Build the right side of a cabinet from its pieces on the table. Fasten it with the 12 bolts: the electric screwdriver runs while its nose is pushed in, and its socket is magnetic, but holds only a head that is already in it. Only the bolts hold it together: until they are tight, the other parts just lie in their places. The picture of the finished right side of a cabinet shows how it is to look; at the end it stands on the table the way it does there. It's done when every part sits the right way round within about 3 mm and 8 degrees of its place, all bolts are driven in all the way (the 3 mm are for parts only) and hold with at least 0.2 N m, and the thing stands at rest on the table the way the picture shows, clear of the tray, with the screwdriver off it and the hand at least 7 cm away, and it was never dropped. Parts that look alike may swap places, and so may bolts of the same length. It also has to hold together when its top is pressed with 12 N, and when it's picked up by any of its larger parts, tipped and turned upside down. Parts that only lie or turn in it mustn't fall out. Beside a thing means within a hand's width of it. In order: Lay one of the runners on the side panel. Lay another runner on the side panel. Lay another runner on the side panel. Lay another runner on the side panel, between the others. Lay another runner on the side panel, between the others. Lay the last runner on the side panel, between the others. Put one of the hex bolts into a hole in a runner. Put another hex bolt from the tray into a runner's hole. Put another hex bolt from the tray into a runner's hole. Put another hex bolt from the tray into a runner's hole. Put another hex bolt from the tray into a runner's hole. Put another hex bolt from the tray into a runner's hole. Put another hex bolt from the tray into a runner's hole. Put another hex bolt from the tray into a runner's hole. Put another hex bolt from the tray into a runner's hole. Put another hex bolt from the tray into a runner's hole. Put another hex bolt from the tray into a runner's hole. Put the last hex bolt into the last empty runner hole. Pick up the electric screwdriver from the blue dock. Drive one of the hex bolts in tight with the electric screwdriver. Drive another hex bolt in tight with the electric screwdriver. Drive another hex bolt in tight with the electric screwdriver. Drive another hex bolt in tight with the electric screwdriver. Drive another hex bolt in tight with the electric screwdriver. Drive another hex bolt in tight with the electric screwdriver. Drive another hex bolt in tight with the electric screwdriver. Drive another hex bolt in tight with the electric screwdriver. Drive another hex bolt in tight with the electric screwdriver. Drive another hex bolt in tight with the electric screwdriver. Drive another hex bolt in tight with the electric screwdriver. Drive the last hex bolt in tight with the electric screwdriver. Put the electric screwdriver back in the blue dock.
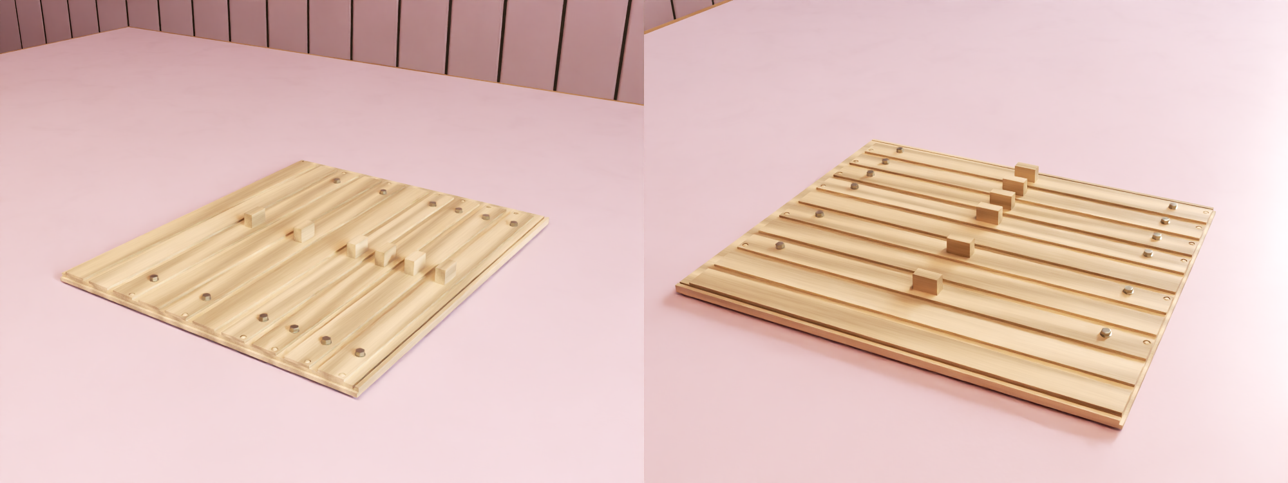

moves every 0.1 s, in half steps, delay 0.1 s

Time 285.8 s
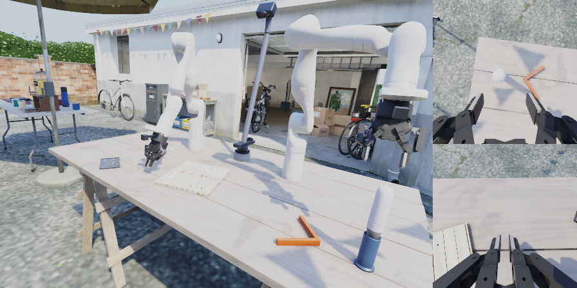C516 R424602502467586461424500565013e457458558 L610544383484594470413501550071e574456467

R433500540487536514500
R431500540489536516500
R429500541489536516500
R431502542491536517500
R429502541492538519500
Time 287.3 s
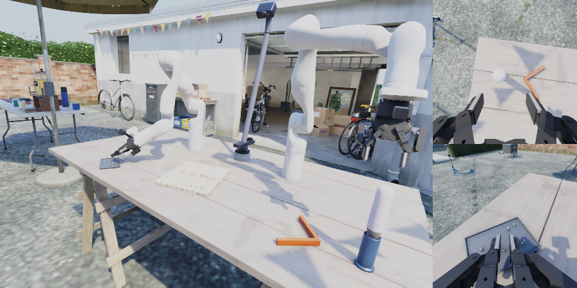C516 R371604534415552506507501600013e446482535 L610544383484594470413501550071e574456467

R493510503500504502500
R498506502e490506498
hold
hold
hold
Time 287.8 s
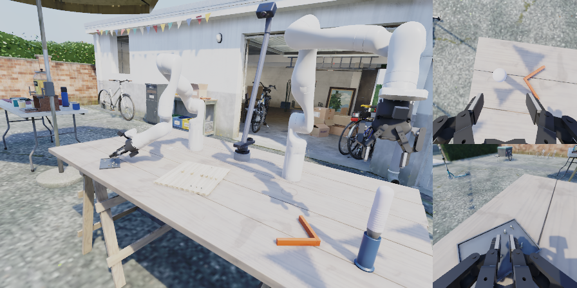C516 R369605535414551509511501599013e445486533 L610544383484594470413501550071e574456467

R500500500
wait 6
R498500500
R494504501
R485508501500502500500
R475514503500504500500
R469516504
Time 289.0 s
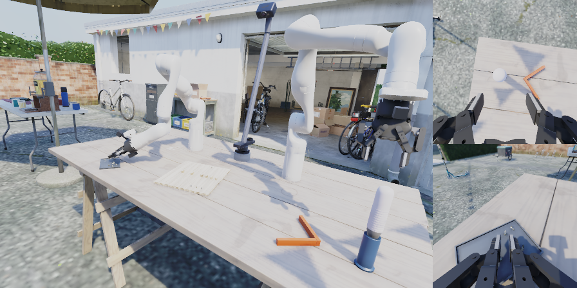C516 R367606535414551509512501599013e444487533 L610544383484594470413501550071e574456467

R470518507500502500500
R475514503
R485512501
R490508500
R496506501
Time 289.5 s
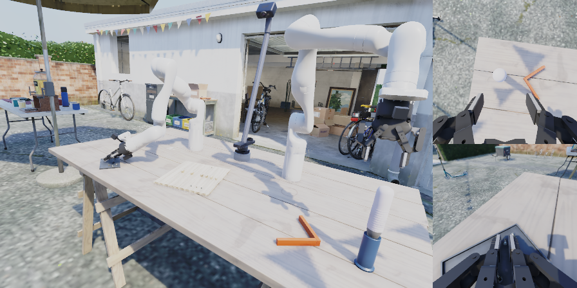C516 R361610535414551511513501599013e439491532 L610544383484594470413501550071e574456467

R498504502
hold
hold
R500500500500500500487
hold
hold
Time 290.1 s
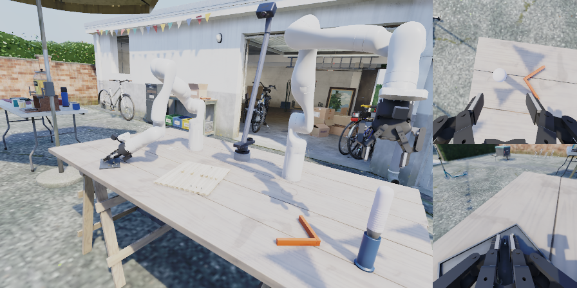C516 R360611536414551511513501599010e438492531 L610544383484594470413501550071e574456467

hold
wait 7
R502496498
R506492499
R515486495500500498500
R527482489499500494500
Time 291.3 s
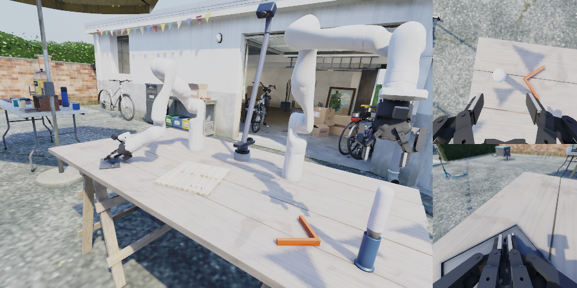C516 R361610535414551510513501599006e439491531 L610544383484594470413501550071e574456467

R545480476498500489500
R561482467497500483500
R576486455496500477500
R583490451497502471500e510444543
R592494444496502467500
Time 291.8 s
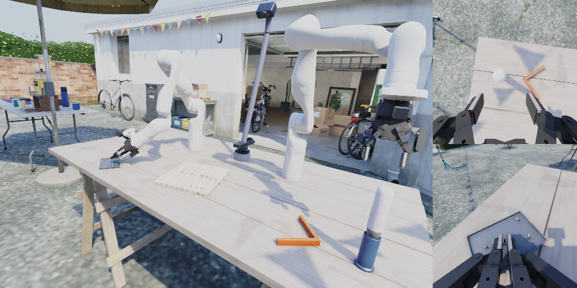C516 R374606529421560509513501599006e445480537 L610544383484594470413501550071e574456467

R592492442496502467500
R592492442494500466500
R592494444494500466500
R592492442494500466500
R593492440497500465500
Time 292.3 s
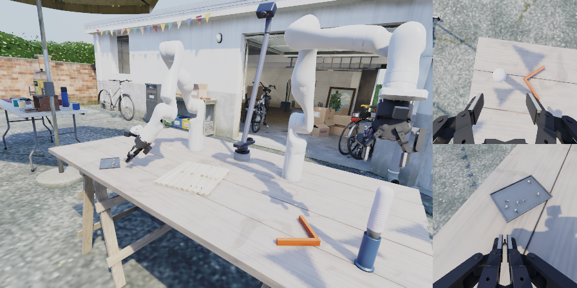C516 R399604515442581507513501599006e445470547 L610544383484594470413501550071e574456467

R593490440497502465500
R592494442496502467500
R592494442494500466500
R590494444494500466500
R590492444494500466500
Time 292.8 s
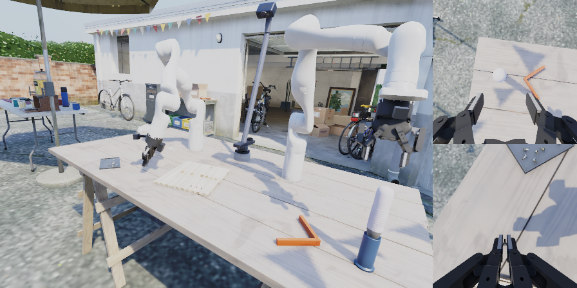C516 R424602500468595504513501599006e439469550 L610544383484594470413501550071e574456467

R592494444497502465500
R592494444497502465500
R590492442496500467500
R588494444496500469500
R581500448495500471500e482536476
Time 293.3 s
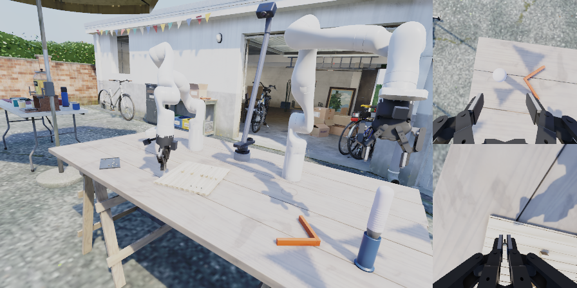C516 R449600486497600500513500599006e432476547 L610544383484594470413501550071e574456467

R565508459495500475500
R548516471496500481500
R527520485498502489500
R512518492
R503510496
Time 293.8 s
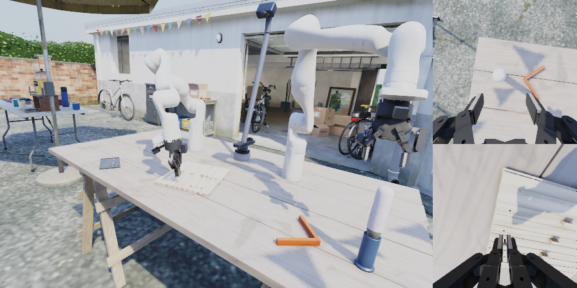C516 R465602477516599498514500599006e428484542 L610544383484594470413501550071e574456467

R500504500
hold
hold
hold
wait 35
R500506500
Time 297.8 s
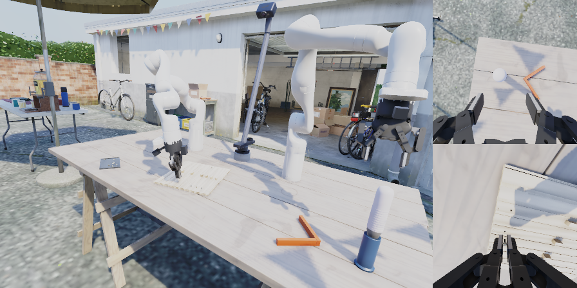C516 R465603477516599498514500599006e428485542 L610544383484594470413501550071e574456467

R502514500
R502522500500500498500
R502524500
R500520500
R500514500
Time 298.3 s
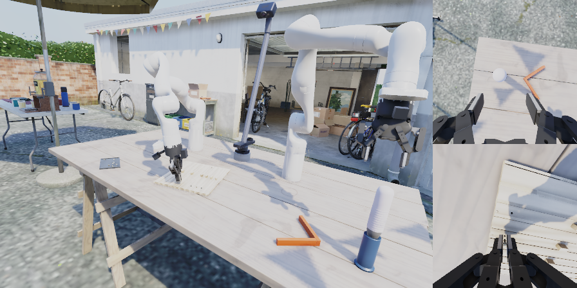C516 R466608477517599498514500599006e428487540 L610544383484594470413501550071e574456467

hold
R498504502
hold
R496502499
hold
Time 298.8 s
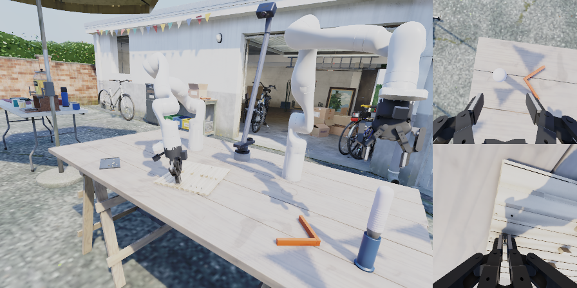C516 R465609477517599498514500599006e427488540 L610544383484594470413501550071e574456467

R498500498
hold
R500502498
R502502498
R504502501
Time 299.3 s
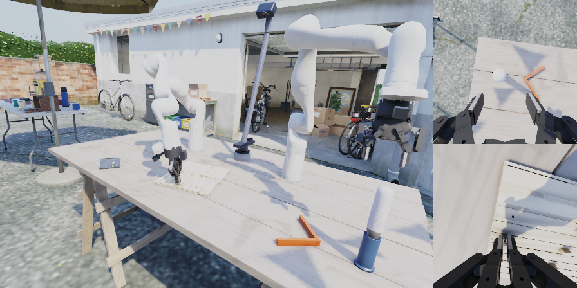C516 R465609476517599498514500599006e427488540 L610544383484594470413501550071e574456467

hold
hold
R500502502
hold
R498502502
